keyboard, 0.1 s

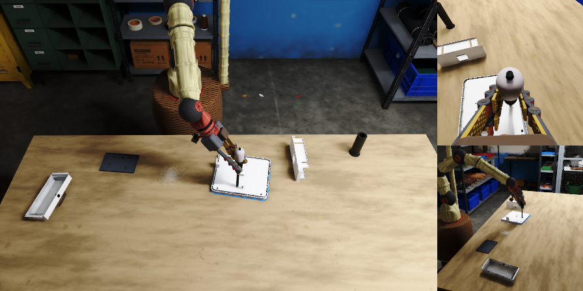R 74 974 772, 60 78 -20, -29 -2 -96, 29. Base. Camera 1893, 0 75 66, 100 0 0

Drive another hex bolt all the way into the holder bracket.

> x29
